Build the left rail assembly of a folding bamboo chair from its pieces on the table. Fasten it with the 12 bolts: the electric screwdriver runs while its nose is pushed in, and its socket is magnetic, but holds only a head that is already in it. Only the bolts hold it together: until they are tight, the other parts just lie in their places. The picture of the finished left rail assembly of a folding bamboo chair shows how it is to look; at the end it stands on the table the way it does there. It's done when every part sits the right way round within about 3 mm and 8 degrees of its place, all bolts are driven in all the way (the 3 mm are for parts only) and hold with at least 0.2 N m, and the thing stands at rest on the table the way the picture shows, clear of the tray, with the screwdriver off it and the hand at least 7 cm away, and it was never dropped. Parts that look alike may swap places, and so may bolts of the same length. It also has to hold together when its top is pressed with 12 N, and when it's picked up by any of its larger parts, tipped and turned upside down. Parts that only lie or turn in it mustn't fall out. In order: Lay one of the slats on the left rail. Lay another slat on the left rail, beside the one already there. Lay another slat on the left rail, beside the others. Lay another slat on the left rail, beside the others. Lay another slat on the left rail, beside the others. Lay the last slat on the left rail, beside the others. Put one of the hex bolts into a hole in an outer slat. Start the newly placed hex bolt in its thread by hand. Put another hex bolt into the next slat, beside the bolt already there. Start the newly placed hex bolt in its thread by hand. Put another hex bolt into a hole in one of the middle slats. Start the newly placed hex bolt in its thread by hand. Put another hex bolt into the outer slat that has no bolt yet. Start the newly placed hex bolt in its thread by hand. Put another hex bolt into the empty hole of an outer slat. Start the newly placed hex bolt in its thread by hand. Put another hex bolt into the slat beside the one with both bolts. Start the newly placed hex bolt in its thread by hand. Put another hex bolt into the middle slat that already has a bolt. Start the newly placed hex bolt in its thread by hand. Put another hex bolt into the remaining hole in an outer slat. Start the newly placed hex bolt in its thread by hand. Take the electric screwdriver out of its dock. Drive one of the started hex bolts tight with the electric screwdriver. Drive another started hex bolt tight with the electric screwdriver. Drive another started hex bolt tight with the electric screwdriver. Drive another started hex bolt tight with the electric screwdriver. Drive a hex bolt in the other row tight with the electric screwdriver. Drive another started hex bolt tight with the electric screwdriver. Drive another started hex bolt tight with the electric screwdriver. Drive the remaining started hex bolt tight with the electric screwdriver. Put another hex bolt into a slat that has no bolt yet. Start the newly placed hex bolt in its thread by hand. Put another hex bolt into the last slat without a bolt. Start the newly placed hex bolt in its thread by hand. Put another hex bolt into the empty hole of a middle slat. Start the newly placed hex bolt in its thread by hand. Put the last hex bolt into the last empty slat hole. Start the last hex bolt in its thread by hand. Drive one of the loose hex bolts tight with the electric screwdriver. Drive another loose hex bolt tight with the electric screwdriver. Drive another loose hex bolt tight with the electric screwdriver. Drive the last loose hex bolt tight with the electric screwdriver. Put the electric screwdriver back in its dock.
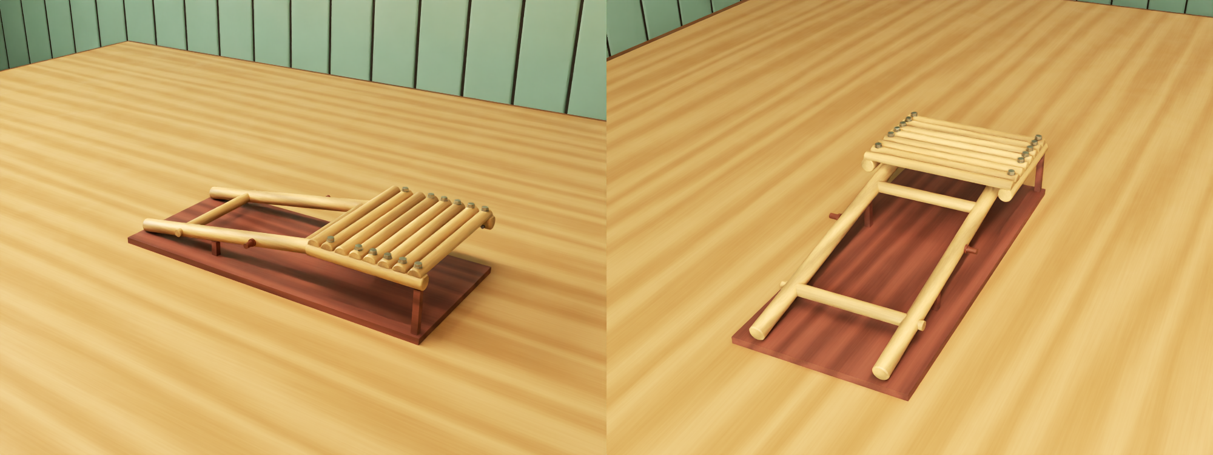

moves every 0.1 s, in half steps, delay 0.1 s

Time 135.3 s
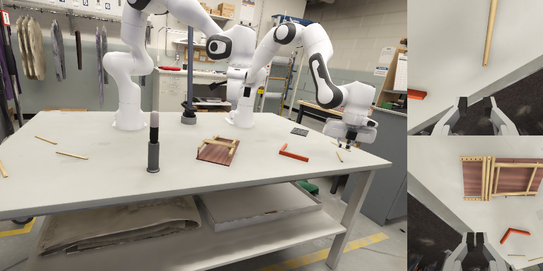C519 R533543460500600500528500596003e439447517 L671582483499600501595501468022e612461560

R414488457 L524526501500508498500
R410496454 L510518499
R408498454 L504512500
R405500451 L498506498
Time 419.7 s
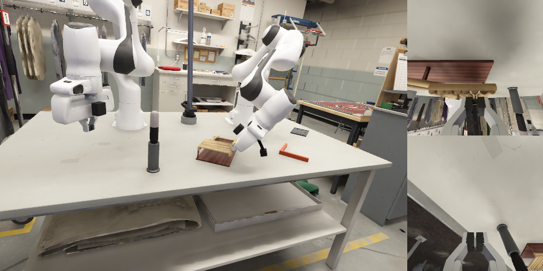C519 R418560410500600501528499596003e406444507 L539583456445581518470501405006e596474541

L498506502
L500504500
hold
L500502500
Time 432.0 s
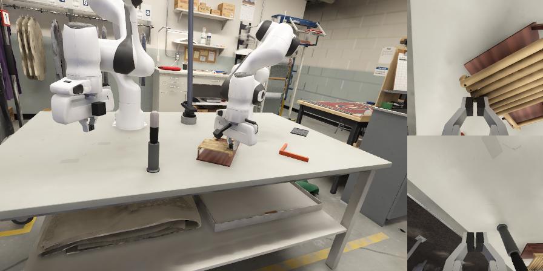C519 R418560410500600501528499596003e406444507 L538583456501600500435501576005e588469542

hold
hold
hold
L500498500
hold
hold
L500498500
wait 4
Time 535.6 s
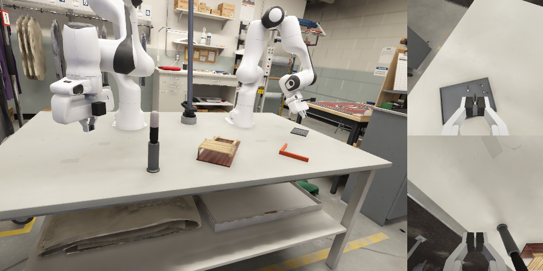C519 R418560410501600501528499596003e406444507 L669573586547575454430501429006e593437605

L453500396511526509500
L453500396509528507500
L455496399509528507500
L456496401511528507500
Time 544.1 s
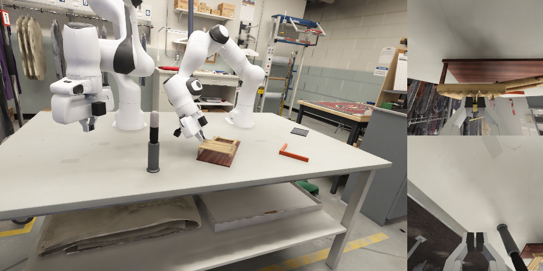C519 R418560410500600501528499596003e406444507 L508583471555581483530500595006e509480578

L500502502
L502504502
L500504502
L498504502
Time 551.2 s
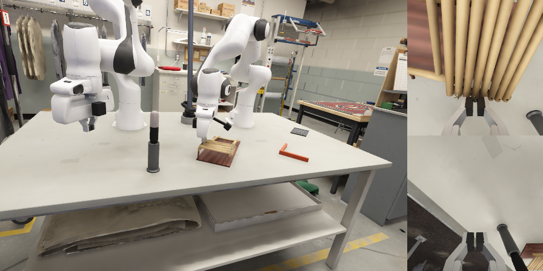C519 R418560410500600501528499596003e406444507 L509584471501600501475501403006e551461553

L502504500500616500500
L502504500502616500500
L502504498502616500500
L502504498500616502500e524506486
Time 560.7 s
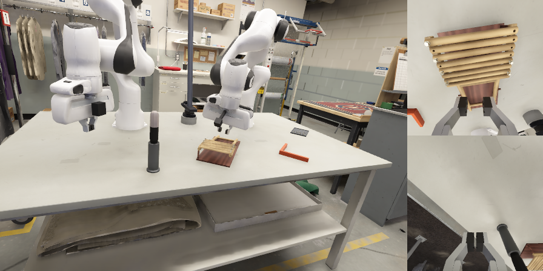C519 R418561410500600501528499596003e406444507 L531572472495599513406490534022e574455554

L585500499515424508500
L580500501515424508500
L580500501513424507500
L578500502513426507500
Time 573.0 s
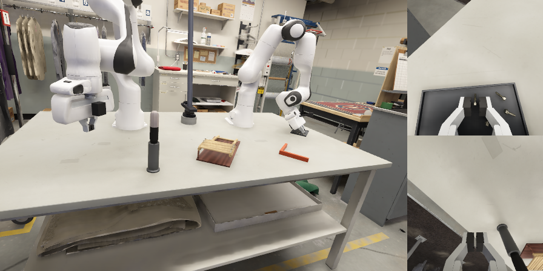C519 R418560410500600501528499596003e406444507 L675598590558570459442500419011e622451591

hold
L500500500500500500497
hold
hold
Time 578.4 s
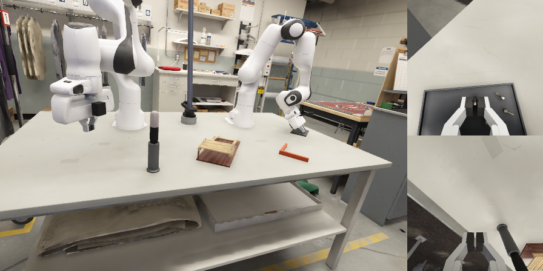C519 R418560410500600501528499596003e406444507 L675596590558570459442500419006e620450592

L488440485500506500500
L484426478500508500500
L479422470500512500500
L468428460500518500500
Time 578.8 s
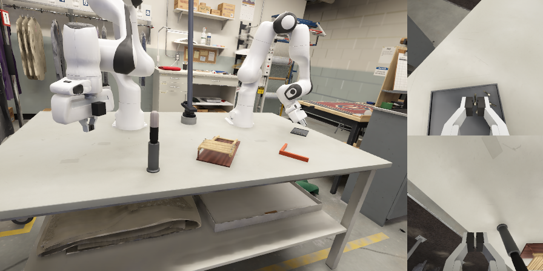C519 R418560410501600501528499596003e406444507 L673584587557570456439501421006e608442598

L457444449500522502500
L446464438500526502500
L437478429500530500500
L430492422500534500500
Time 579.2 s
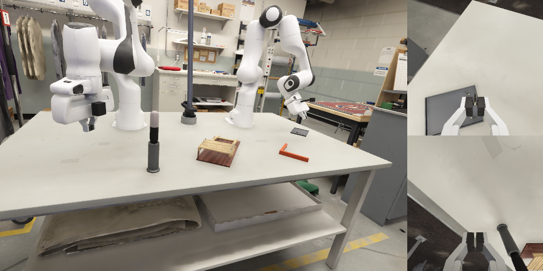C519 R418561410501600501528499596003e406444507 L664572576549570448428500431006e591437605

L430498418500534500500
L433502416500536500500
L430500418500536500500
L426500420500536502500
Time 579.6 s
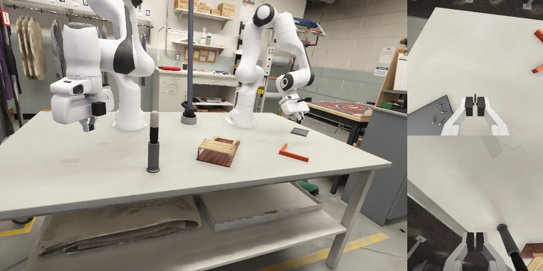C519 R418560410500600501528499596003e406444507 L650571559536570438413501450006e585436605

L420498419500536502500
L418498423500538502500
L420500425498538500500
L420502425500538500500
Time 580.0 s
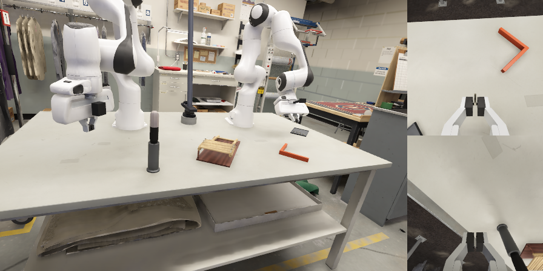C519 R418560410500600501528499596003e406444507 L635571543518571432403501474006e582436602

L420502423502538500500
L421502427502538502500
L423502433504538500500
L423500435506538499500
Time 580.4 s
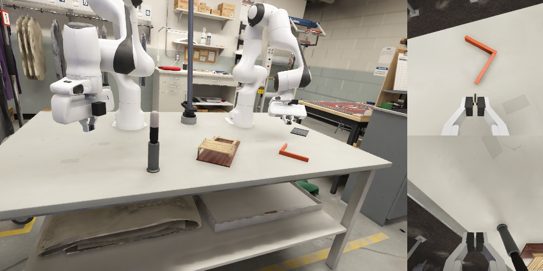C519 R418560410500600501528499596003e406444507 L618571527500571430400501501006e581436597

L418500437510538499500
L416500437512540497500
L414500436515540496500
L412502438517540492500
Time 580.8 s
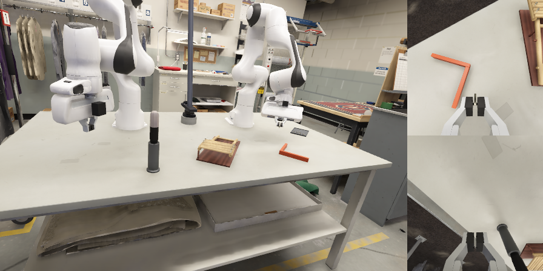C519 R418560410500600501528499596003e406444507 L602571513481576438404500529006e580437591

L412502442519540488500
L415502449522538486500
L421502453524536482500
L426504458522534480500
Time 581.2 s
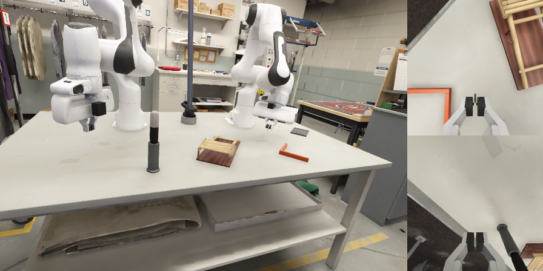C519 R418560410500600501528499596003e406444507 L584572501471585457417500555006e578439583

L432502456518532480500
L434502459518530480500e481510474
L432500460516532478500
L425500464517534476500e464512476
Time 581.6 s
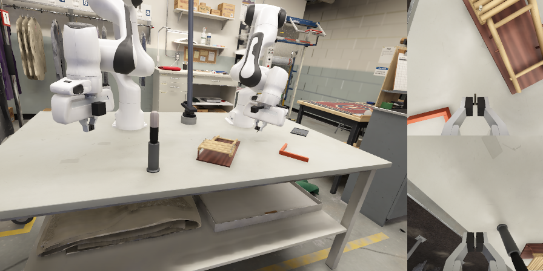C519 R418560410500600501528499596003e406444507 L569573491476595479432499574006e575441577

L427500466515534473500
L429498468513534473500
L435500471513532473500e444518478
L433500473511534471500e417524485
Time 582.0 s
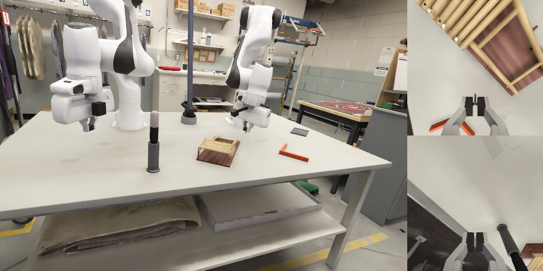C519 R418560410500600501528499596003e406444507 L554573484491599495453500588006e568444571

L429496472509536469500e408528492
L423496472508538465500e406534494
L411500470506542460500e402544493
L403500467503544458500e402550497
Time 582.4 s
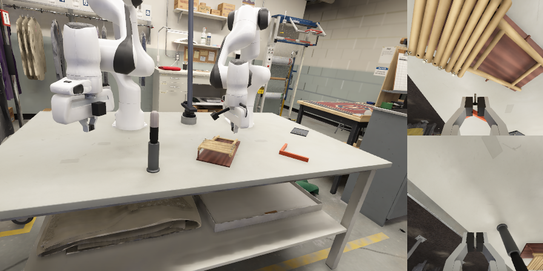C519 R418560410500600501528499596003e406444507 L541572478509600503473500596006e551450568

L403496465501544458500e401558503
L407496466498542460500e400564513
L413500470496540463500e403568522
L428504474493534469500e417564525
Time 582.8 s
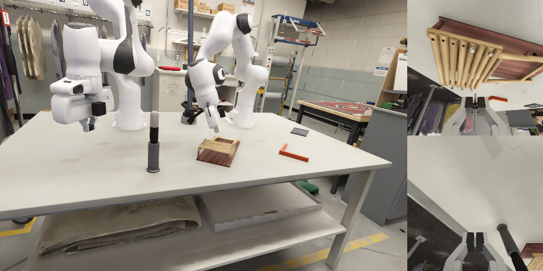C519 R418560410500600501528499596003e406444507 L519572470541591497508500600006e530461568

L446506480492526477500e435558523
L465508484496516485500
L481508492497510492500e473530511
L494506495
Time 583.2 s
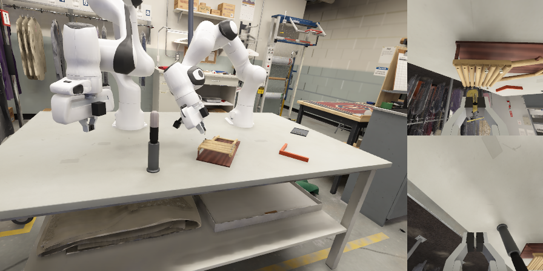C519 R418560410500600501528499596003e406444507 L507572466554583485527500596006e517473572

hold
hold
L500502500
hold
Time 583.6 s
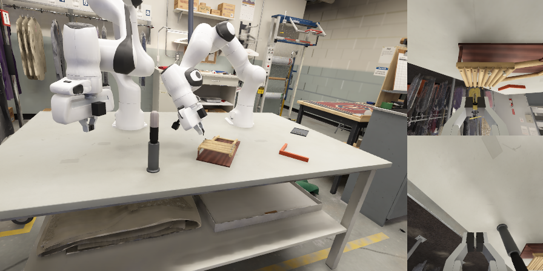C519 R418561410500600501528499596003e406444507 L506573465555582483529500596006e515475573

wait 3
L500502500
L500506500500500498500
L498514500
L498524500
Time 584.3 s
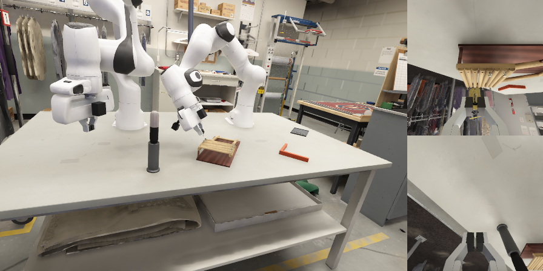C519 R418560410500600501528499596003e406444507 L506574465556581483529500596006e515475573

L500530498
L502530496e488522497
L500526496
L498518498e487518505
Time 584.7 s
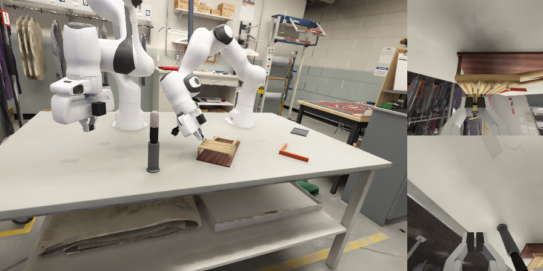C519 R418560410500600501528499596003e406444507 L506580464556581483529500596006e513479571

L498512500
hold
L498502500
L500502500
hold
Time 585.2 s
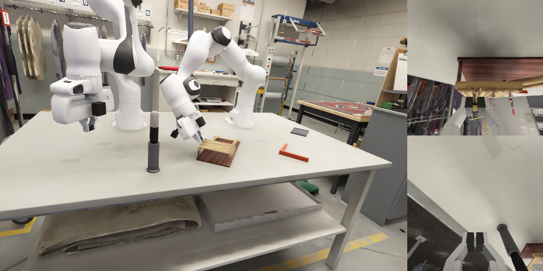C519 R418560410500600501528499596003e406444507 L506582464556581483529500596006e511482572

hold
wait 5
L498498500
L500498502
hold
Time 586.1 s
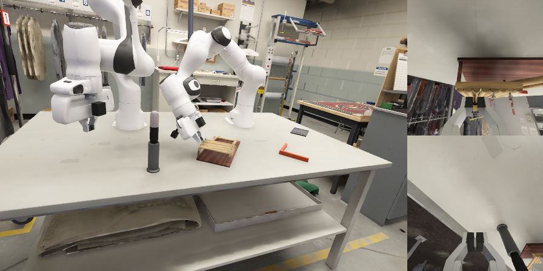C519 R418560410500600501528499596003e406444507 L506582464556581483529500596006e511482572

hold
L500502502
L500504502
L500504502
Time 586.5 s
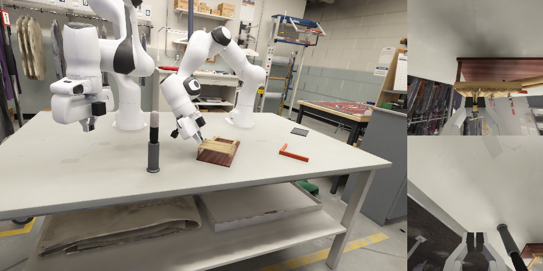C519 R418560410500600501528499596003e406444507 L506582465556581483529500596006e511481572

L500504500
hold
hold
L498500500
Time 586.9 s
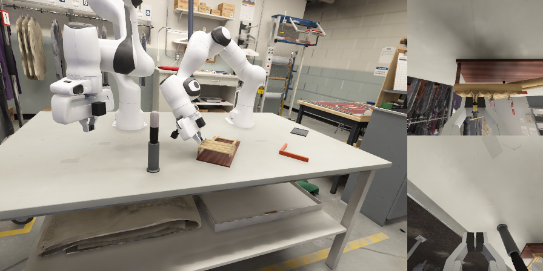C519 R418560410500600501528499596003e406444507 L506583465556581483529500596006e511482572

hold
hold
hold
hold
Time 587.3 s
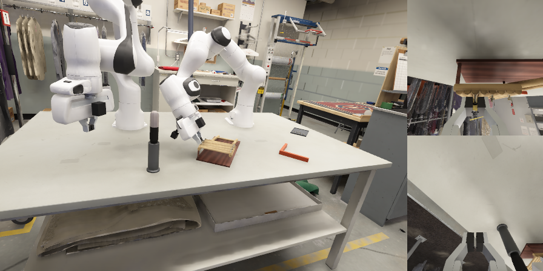C519 R418560410500600501528499596003e406444507 L506583465556581483529500596006e511482572

hold
hold
hold
L500502500
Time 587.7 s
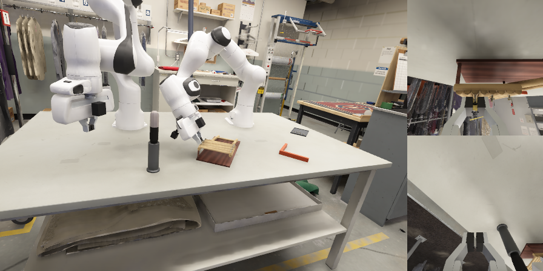C519 R418560410500600501528499596003e406444507 L506583465556581483529500596006e511482572

hold
L500502500
L500502500
L500504500
hold
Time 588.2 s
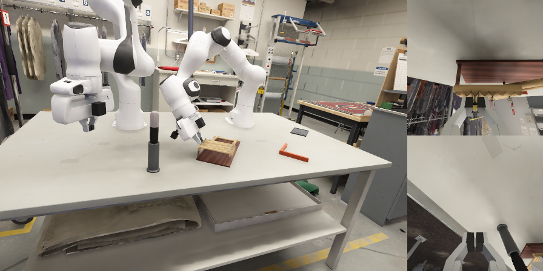C519 R418560410500600501528499596003e406444507 L506584465556581483529500596006e511482572

L500502500
L500502500
hold
L500502498
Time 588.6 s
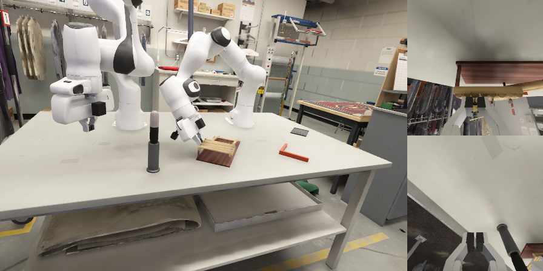C519 R418560410500600501528499596003e406444507 L506584465556581483529500596006e511482572

hold
hold
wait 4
L500498502
L500496502
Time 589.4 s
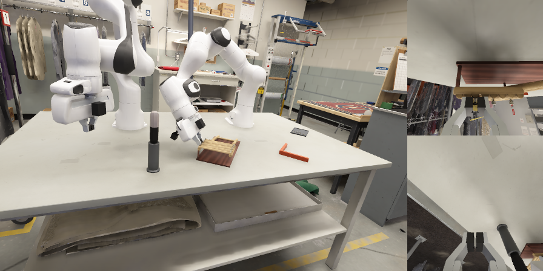C519 R418560410500600501528499596003e406444507 L506584465556581483529500596006e511483571

hold
L500502500
L500504500
hold
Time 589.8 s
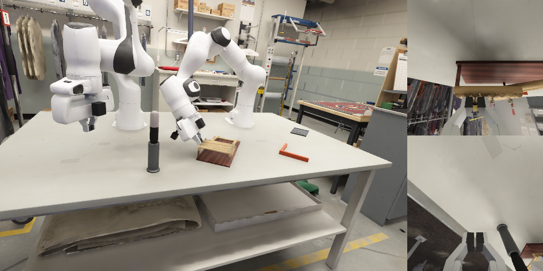C519 R418560410500600501528499596003e406444507 L506584465556581483529500596006e511482572

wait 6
L502500500500500500507
hold
hold
hold
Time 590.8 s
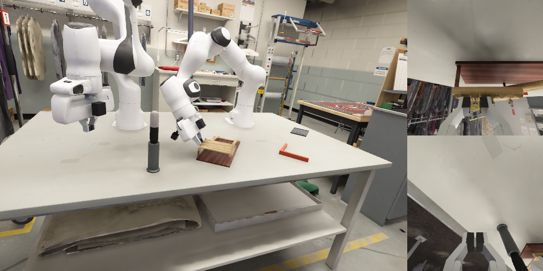C519 R418560410500600501528499596003e406444507 L506584465556581483529500596013e511482572

L500500500500500502500
L500498500501500506500
L500496498503500510500
L502496498506500519500
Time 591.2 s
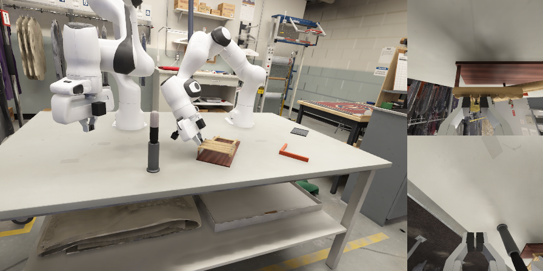C519 R418560410500600501528499596003e406444507 L506584465554582483529500596013e511482571

L504498498509500527500
L506494497512500534500
L504496498514500538500
L504496498514500540500
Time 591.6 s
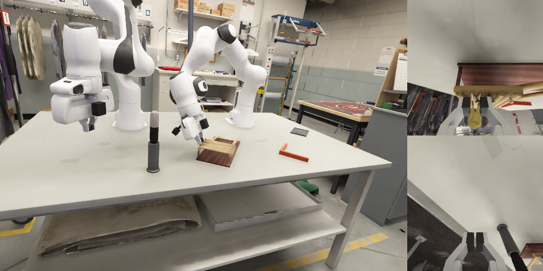C519 R418560410500600501528499596003e406444507 L507584465539591488530500596013e517475568

L502498500512498539500
L502496500512496538500e543474476
L500496500510494533500
L500498500507492525500
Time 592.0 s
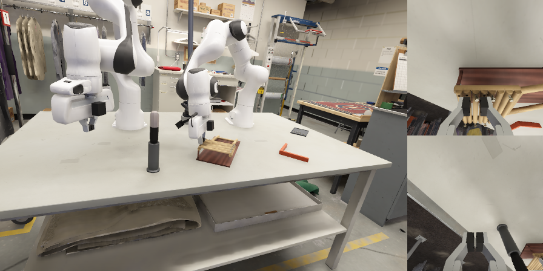C519 R418560410500600501528499596003e406444507 L507583465516599495529500596013e527469562

L502500500504492517500
L502502500503492508500
hold
L500502500500496500500
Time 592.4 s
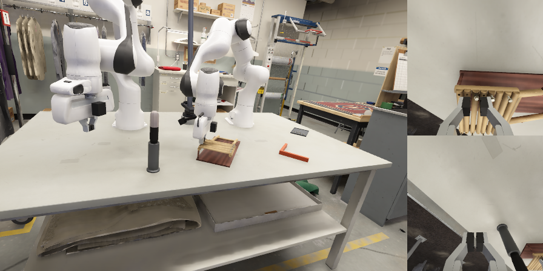C519 R418560410500600501528499596003e406444507 L507583465500600500523500597013e532467560

L500500500500498500500
hold
hold
hold
